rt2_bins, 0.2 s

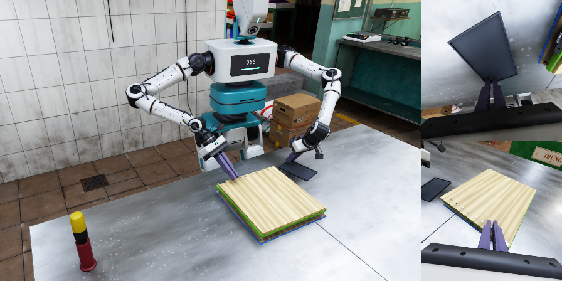R 479 -230 826, 60 39 -70, 55 -83 0, 6. L 393 113 780, -55 -4 -84, 8 -100 0, 8. Base. Camera 1407 -735 1555, -81 35 -47, 39 92 2

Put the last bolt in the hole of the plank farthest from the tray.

0 128 128 126 128 128 128 244 128 128 128 128 128 128 245 128 128 128
